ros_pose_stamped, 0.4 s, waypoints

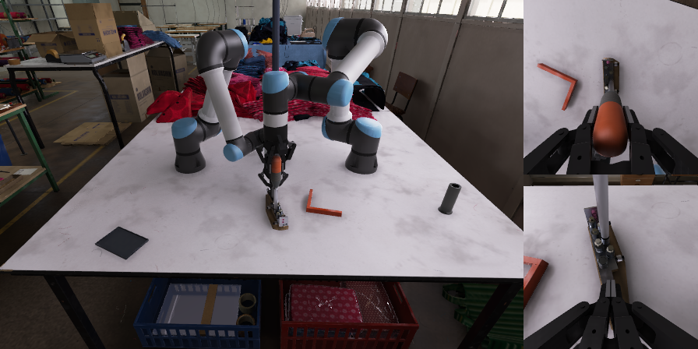R 348 -10 51, 69 0 -73, -1 -100 0, 0. L 447 -2 223, 1 2 -100, 25 -97 -2, 35. Camera 1267 -17 686, -85 -3 -52, -3 100 -1
right_pose: {position: {x: 0.3477, y: -0.0098, z: 0.0514}, orientation: {x: 0.929, y: -0.004, z: 0.371, w: 0.001}}
right_gripper: {position: 0.0000}
left_pose: {position: {x: 0.4466, y: -0.0023, z: 0.2230}, orientation: {x: -0.992, y: -0.125, z: -0.006, w: 0.009}}
left_gripper: {position: 0.0351}

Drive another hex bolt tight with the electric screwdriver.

right_pose: {position: {x: 0.3478, y: -0.0098, z: 0.0455}, orientation: {x: 0.931, y: -0.003, z: 0.366, w: 0.001}}
left_pose: {position: {x: 0.4471, y: -0.0014, z: 0.2170}, orientation: {x: -0.992, y: -0.125, z: -0.006, w: 0.010}}
left_gripper: {position: 0.0259}
